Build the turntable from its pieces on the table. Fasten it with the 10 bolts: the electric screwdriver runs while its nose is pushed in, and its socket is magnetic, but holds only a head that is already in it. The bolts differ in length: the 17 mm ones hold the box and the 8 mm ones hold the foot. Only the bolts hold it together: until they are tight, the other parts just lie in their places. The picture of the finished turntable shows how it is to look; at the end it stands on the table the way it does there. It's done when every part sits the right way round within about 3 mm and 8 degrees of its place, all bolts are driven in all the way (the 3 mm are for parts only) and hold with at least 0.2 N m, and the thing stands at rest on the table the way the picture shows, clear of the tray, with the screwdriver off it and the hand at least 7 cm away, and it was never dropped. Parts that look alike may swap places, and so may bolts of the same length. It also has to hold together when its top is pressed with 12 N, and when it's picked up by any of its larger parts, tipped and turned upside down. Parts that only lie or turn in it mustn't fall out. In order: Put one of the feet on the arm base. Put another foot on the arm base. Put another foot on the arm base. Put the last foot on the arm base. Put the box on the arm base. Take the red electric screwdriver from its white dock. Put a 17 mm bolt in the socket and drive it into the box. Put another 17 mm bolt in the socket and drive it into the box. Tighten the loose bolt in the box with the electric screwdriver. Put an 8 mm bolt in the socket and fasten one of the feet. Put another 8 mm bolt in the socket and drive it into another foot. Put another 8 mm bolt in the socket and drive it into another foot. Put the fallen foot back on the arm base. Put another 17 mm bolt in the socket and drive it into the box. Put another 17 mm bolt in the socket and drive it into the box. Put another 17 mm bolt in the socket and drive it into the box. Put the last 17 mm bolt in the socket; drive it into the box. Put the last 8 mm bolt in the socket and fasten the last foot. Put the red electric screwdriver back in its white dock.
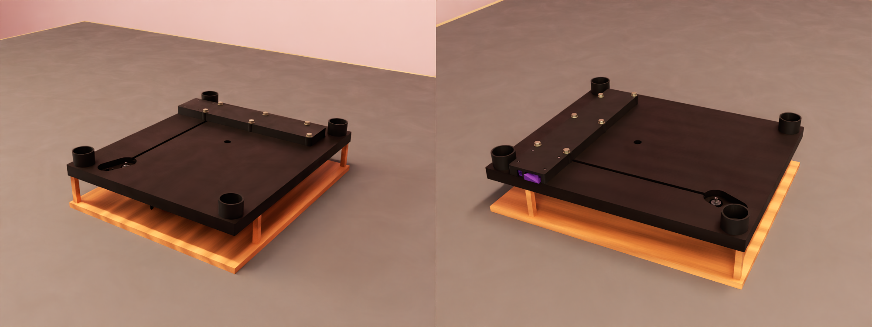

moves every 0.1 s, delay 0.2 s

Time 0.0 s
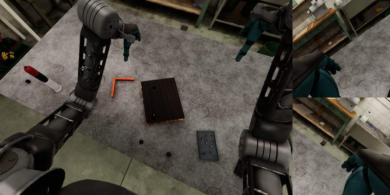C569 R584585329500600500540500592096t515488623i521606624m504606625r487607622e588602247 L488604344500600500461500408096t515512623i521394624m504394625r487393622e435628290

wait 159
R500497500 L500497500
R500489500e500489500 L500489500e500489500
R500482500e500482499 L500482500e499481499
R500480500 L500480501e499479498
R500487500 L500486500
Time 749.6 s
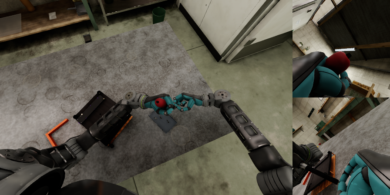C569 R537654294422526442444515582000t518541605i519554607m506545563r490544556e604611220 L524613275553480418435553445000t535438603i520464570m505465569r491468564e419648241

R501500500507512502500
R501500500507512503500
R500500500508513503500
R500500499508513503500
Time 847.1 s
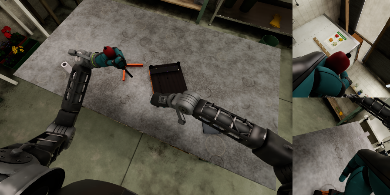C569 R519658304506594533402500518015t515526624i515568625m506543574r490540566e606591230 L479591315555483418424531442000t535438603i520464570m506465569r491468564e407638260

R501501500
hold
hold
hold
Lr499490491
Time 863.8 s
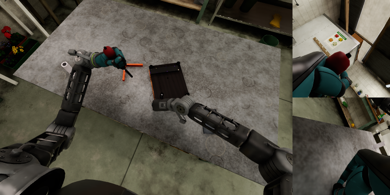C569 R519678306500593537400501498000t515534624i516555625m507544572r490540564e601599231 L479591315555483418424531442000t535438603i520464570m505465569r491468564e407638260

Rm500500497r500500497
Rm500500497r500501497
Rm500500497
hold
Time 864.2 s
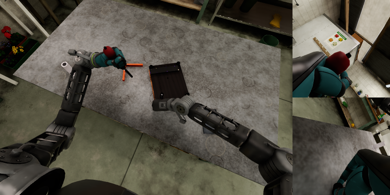C569 R519678306500593537400501498000t515535624i516556625m507544568r490540560e601599231 L479591315555483418424531442000t535438603i520464570m506465569r491468564e407638260

Rm500501498r500501499
R500499500
R500497499 Lm500492489
R502494495500498500500
R505493489500494500500
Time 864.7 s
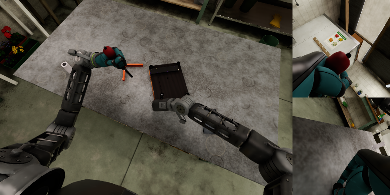C569 R519677305500593537400501498000t515535624i516556625m507545565r490542557e601599231 L479591315555483418424531442000t535438603i520464570m506465569r491468564e407638260

R509494484500489501500
R513496482500485501500i501494499
R514498481500482500500e509498490
R513499481500481500500
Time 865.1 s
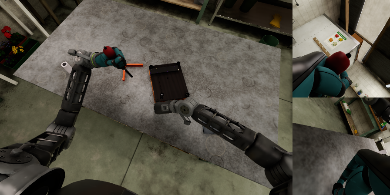C569 R521675300495593537401500486000t515535624i516556625m507545565r490542557e604598228 L479591315555483418424531442000t535438603i520464570m506465569r491468564e407638260

R513500481500481500500 Lm499492489
R514501480499481500500i501493498 Li502490487
R513502483499484500500
R507504491500490500500
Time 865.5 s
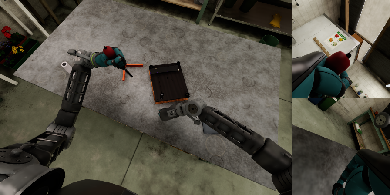C569 R527674291485593535409501459000t515536624i517555626m507545564r490542557e608597224 L479591315555483418424531442000t535438603i520464570m505465569r491468564e407638260

R502505497
hold
hold
Lm500492489
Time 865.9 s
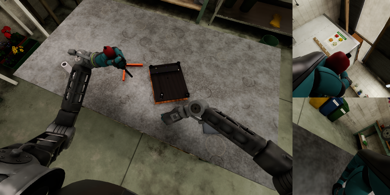C569 R529676287481593532415500448000t515536624i517555626m507545564r490542557e608598222 L479591315555483418424531442000t535438603i520464570m505465569r491468564e407638260

hold
hold
hold
hold
hold
Li501490486m501492489
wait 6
Lm500492489
hold
Ri501493497
Rt501505499
hold
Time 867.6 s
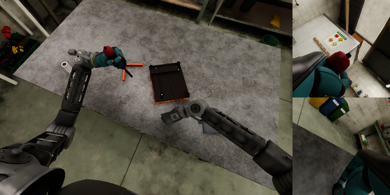C569 R529676287481593532414500448000t515536624i517555626m507545564r490542557e608598222 L479591315555482418424531442000t535438603i520464570m506465569r491468564e407638260

hold
Lm499492489
hold
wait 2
Li502490486
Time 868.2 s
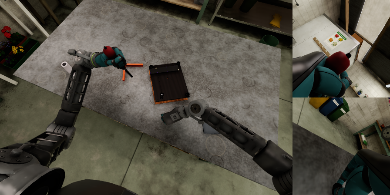C569 R529676287481593532414500448000t515536624i517555625m507545564r490542557e608598222 L479591315555483418424531442000t535438603i520464570m505465569r491468564e407638260

hold
Lm500492489
hold
hold
hold
hold
hold
Lm501492489
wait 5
Lm500492489
hold
hold
hold
hold
Lm499492489
Lr500490491
Li501490486
hold
hold
hold
hold
R500501500 Lm500492489
R501502501 Lr499490491
R501503501
R500503501500499500500
hold
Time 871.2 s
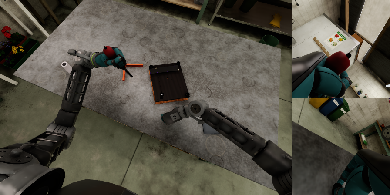C569 R530676288481593532414500448000t515536624i517555625m507545564r490542557e608598222 L479591315555483418424531442000t535438603i520464570m505465569r491468564e407638260

R499501500
R500501500
R500502500 Lm501492489
R500502501
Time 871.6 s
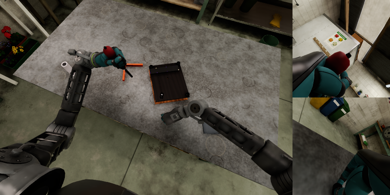C569 R530677288481593532415500448000t515536624i517555625m507545564r490542557e608599222 L479591315555483418424531442000t535438603i520464570m505465569r491468564e407638260

R500500500
hold
hold
R500500501
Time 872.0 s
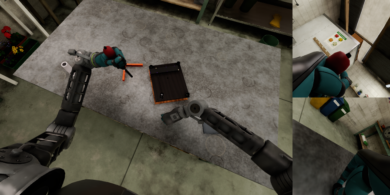C569 R530677288481593532415500447000t515536624i517555625m507545564r490542557e608599222 L479591315555483418424531442000t535438603i520464570m506465569r491468564e407638260

Lm500492489
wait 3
Li502491485
hold
hold
Rt500503499i500496499 Lm499492489
R499499501t500501500i500499500
Rt500498500i500501500
Rt500496500i500503499
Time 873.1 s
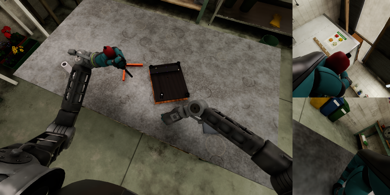C569 R530677288481593532415500448000t515537624i516555625m507545564r490542557e608599222 L479591315555482418424531442000t535438603i520464570m505465569r491468564e407638260

Rt500496500 Li501490486
hold
Lr499490491
hold
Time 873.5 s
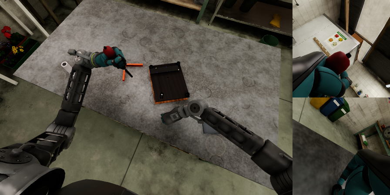C569 R529677288481593532415500448004t515533624i516558625m507545564r490542557e608599222 L479591315555482418424531442000t535438603i520464570m505465569r491468564e407638260

Rt500489501i499511501m500500502r500499502 Lm500492489
Rt500487501r500499505
Rt500486500m500498505r500499506
Rt500493500i500503500m500499503r500499505
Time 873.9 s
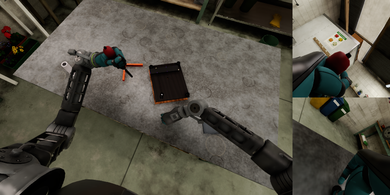C569 R529677288481593532415500447012t515528624i516564625m507545565r490541559e608599222 L479591315555483418424531442000t535438603i520464570m505465569r491468564e407638260

Rt500501500r500499504
Rt500505500i500501500m500500502 Lm501492489
Rm499500505
hold
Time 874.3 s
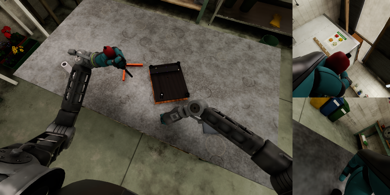C569 R529677288481593532415500448022t515520624i516570625m507544569r490540565e608599222 L479591315555483418424531442000t535438603i520464570m505465569r491468564e407638260

R500499500m500500502
R501495500m500500501
R501488501
R501476501499501499500
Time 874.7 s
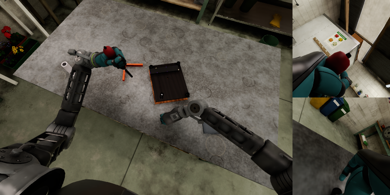C569 R529677288481593532415500448019t515523624i516571626m506543573r490540566e608599222 L479591315555483418424531442000t535438603i520464570m506465569r491468564e407638260

R501471501497504499500
R502479502494508497500 Lm500492489
R502491503491512496500t500499500i500501500
R501498504490514496500
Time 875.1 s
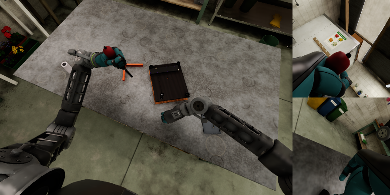C569 R530667288483594530413500451019t515523624i516571626m506543574r490540566e610595222 L479591315555483418424531442000t535438603i520464570m506465569r491468564e407638260

R502501504490515496500e498493507
R503501504490515497500
R503501504490514497500t500499500
R503501503489514498500 Lm499492489
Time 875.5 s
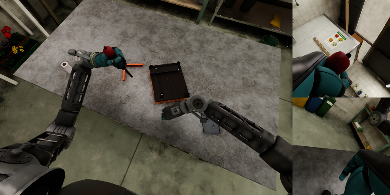C569 R532667289494598518404500471020t515522624i516572626m506543574r490540566e610592224 L479591315555482418424531442000t535438603i520464570m506465569r491468564e407638260

R504501504489515498500i499501500
R504501505490515499500
R504501505490514499500t500499500
R504502504489514500500e499497504
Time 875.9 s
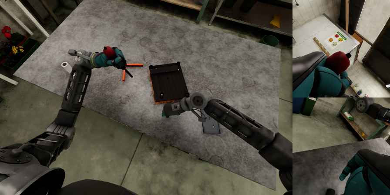C569 R533667290500600503400500492021t515522624i515572626m506543574r490540566e609591226 L479591315555482418424531442000t535438603i520464570m505465569r491468564e407638260

R504502504489514501500t500499500i500501500
R505502504489515501500
R505501504489515502500t500499500 Lm500492489
R504501504490514503500
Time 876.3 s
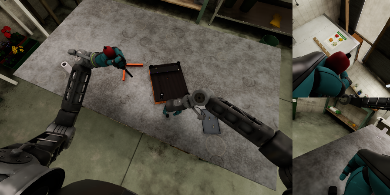C569 R535668291498599487401500513022t515521624i515573626m506543574r490540566e608590228 L479591315555482418424531442000t535438603i520464570m505465569r491468564e407638260

R505501505490514503500t500499500i500501500
R505502504490514503500
R506502504490514504500
R506501504490515505500 Lm501492489
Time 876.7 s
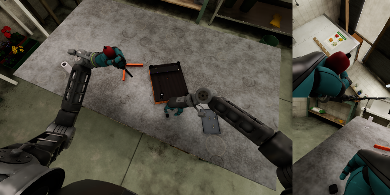C569 R537668292490596473406500535024t515520624i515574626m506543574r490540566e608592228 L479591315555483418424531442000t535438603i520464570m505465569r491468564e407638261

R506501503491515505500t500499500e502501495
R506502503491515505500
R506503504491514506500
R506503503492514507500
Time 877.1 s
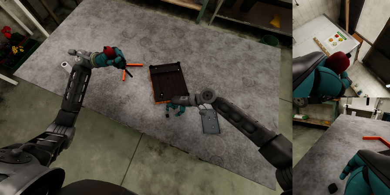C569 R539669293476590463416500554024t515520624i515574626m506543574r490540566e608594226 L479591315555483418424531442000t535438603i520464570m506465569r491468564e407638260

R506502502492515507500 Li502490487
R506502501492515507500
R506503502493514508500
R506503503493514508500 Lm500492489
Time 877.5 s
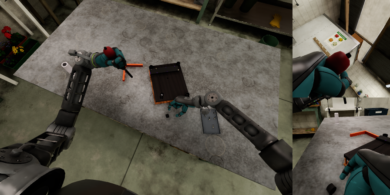C569 R541670294459581459430500571025t515519624i515574626m506543574r490540566e609596222 L479591315555482418424531442000t535438603i520464570m506465569r491468564e407638260

R505505502494513508500
R503508502496509505500
R501510501498505503500e499505499
R499506501
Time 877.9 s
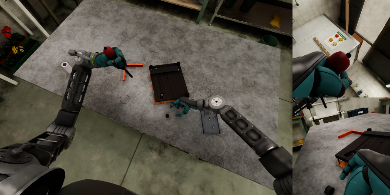C569 R542671295442572462445500584025t515519624i515574626m506543574r490540566e610600217 L479591315555483418424531442000t535438603i520464570m506465569r491468564e407638260

Lm499492489
Li501490486
hold
hold
hold
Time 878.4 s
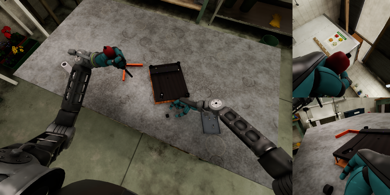C569 R542673295440571463447500585025t515519624i515574626m506543574r490540566e609601217 L479591315555483418424531442000t535438603i520464570m505465569r491468564e407638260

hold
hold
hold
Lm500492489
hold
hold
hold
Lm501492489
hold
hold
hold
hold
hold
hold
Lm500492489r499490490
hold
Li502490486
hold
hold
hold
hold
Lm499492489
Lr499490491
hold
hold
hold
hold
hold
Lm500492489
hold
Lr500490491
hold
hold
hold
Li501490486
Lm501492489
Lr499490491
hold
hold
hold
hold
Lm500492489
hold
hold
hold
hold
hold
Lm499492489
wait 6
Lm500492489
hold
Lr499490491
hold
hold
Lm501492489
hold
hold
hold
Li502491485
hold
hold
hold
Lm500492489
hold
hold
hold
Li501490486m499492489
hold
hold
hold
hold
hold
R499500500500502500500
R498501498500506500500
R496503495500510500500 Lm500492489
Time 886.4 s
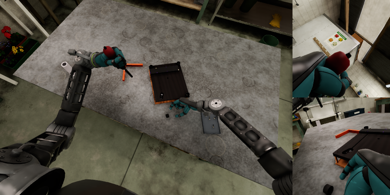C569 R542673295440571463447500585025t515519624i515574626m506543574r490540566e609601217 L479591315555483418424531442000t535438603i520464570m505465569r491468564e407638260

R494504493500515500500
R492505492500517500500
R491507492500514500500
R490508493500509500500
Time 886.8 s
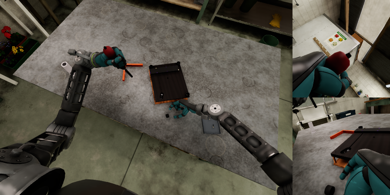C569 R540674294435571472460500592025t515519624i515574626m506543574r490540566e612601212 L479591315555483418424531442000t535438603i520464570m505465569r491468564e407638260

R490508496500505500500 Lm501491489
R492508499
R495507500
R497505500
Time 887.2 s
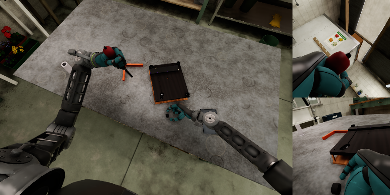C569 R536677291432571482475500597025t515519624i515574626m506543574r490540566e613601208 L479591315555483418424531442000t535438603i520464570m505465569r491468564e407638260

hold
hold
Rt500503500i500496500
Rt500505500i500494500
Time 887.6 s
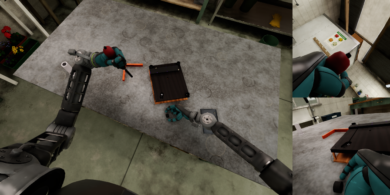C569 R534679291432571482475500597025t515519624i515574626m506543574r490540566e612603208 L479591315555483418424531442000t535438603i520464570m506465569r491468564e407638260

Ri500494500 Lm500492489
Rt500504500i500494499
Rt500503500i500494499
Rt500503500i500495500
Rt500504500
